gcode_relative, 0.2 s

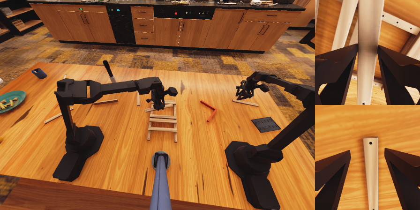R 486 -538 53, 0 -1 -100, 99 -16 0, 40. L 286 52 115, 0 0 -100, 93 36 0, 22. Camera -87 8 659, 58 6 -81, 11 -99 0

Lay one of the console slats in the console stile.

T2 G91 G1 X13.6 Y-15.3 Z-2.2 A-0.1 B0.0 C-7.5 S20.1
